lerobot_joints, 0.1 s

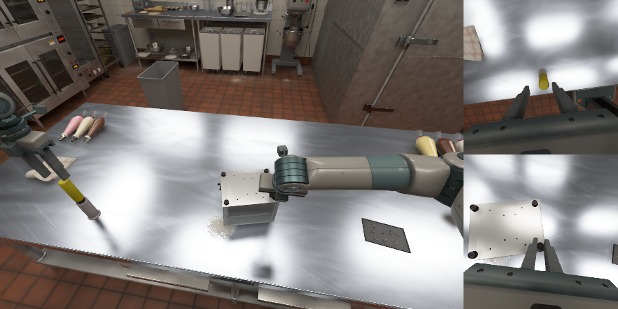R joints 76 28 -96 122 -132 89 97, 562 -73 170, 42 0 -91, 0 -100 0, 17. L joints 73 87 -75 95 -91 88 9, 468 650 255, 0 0 -100, 0 -100 0, 59. Torso joints 782. Camera 137 15 751, 71 11 -69, 15 -99 0
{"right_j1.pos": 76.2, "right_j2.pos": 27.8, "right_j3.pos": -96.4, "right_j4.pos": 122.2, "right_j5.pos": -132.2, "right_j6.pos": 88.7, "right_j7.pos": 96.9, "right_grip.pos": 14, "left_j1.pos": 73.3, "left_j2.pos": 86.7, "left_j3.pos": -75.5, "left_j4.pos": 95.4, "left_j5.pos": -91.3, "left_j6.pos": 87.8, "left_j7.pos": 8.7, "left_grip.pos": 46, "t1.pos": 781.6}

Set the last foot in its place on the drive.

{"right_j1.pos": 76.2, "right_j2.pos": 27.8, "right_j3.pos": -96.3, "right_j4.pos": 122.2, "right_j5.pos": -132.1, "right_j6.pos": 88.7, "right_j7.pos": 96.8, "right_grip.pos": 24, "left_j1.pos": 73.3, "left_j2.pos": 86.7, "left_j3.pos": -75.5, "left_j4.pos": 95.4, "left_j5.pos": -91.3, "left_j6.pos": 87.8, "left_j7.pos": 8.7, "left_grip.pos": 46, "t1.pos": 781.6}
